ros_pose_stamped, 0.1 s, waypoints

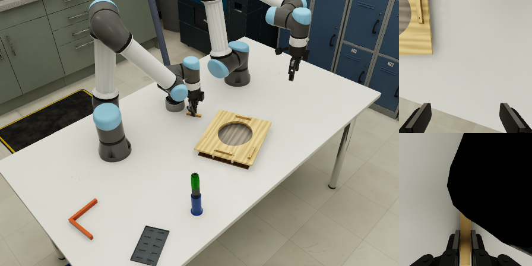R 134 11 34, 0 0 -100, -46 89 0, 12. L 477 331 260, 1 0 -100, -37 93 -1, 85. Camera 1286 -1002 1202, -56 51 -65, 69 72 -3
right_pose: {position: {x: 0.1338, y: 0.0115, z: 0.0341}, orientation: {x: -0.237, y: 0.972, z: -0.001, w: 0.001}}
right_gripper: {position: 0.0124}
left_pose: {position: {x: 0.4770, y: 0.3307, z: 0.2601}, orientation: {x: -0.189, y: 0.982, z: -0.003, w: 0.007}}
left_gripper: {position: 0.0854}

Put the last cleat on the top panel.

right_pose: {position: {x: 0.1338, y: 0.0115, z: 0.0321}, orientation: {x: -0.287, y: 0.958, z: -0.001, w: 0.001}}
right_gripper: {position: 0.0001}
left_pose: {position: {x: 0.4770, y: 0.3308, z: 0.2601}, orientation: {x: -0.189, y: 0.982, z: -0.003, w: 0.007}}
